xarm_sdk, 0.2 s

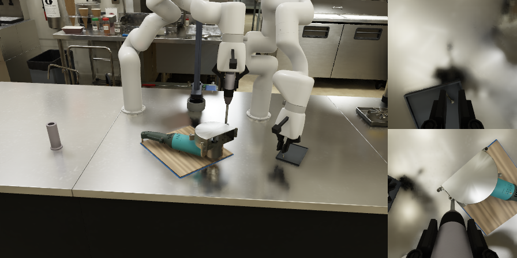R 412 136 294, 19 0 -98, 0 -100 0, 38. L 451 366 59, 15 -15 -98, -71 -70 0, 15. Camera 1468 48 674, -88 -3 -48, -5 100 3
right.set_servo_cartesian([411.9, 135.7, 294.3, -179.8, -10.7, 0.1])
right.set_gripper_position(358)
left.set_servo_cartesian([451.4, 366.5, 59.0, -179.9, -12.0, -45.2])
left.set_gripper_position(143)

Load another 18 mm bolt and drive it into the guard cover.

right.set_servo_cartesian([411.2, 134.8, 290.8, -179.6, -10.7, 0.0])
right.set_gripper_position(0)
left.set_servo_cartesian([451.4, 366.6, 59.0, -179.9, -12.1, -45.3])
